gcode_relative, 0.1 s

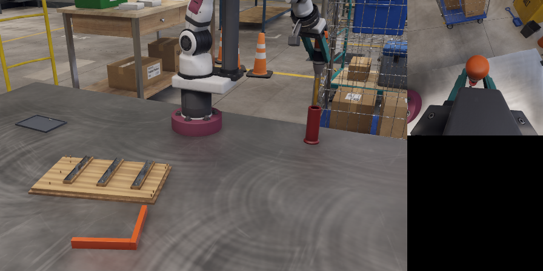R -39 376 1027, -59 19 -79, 31 95 0, 34. Camera 1176 582 1318, -82 -39 -41, -42 91 -1

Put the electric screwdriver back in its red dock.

G91 G1 X-0.1 Y0.1 Z-2.5 A0.0 B-0.2 C0.1 S0.4
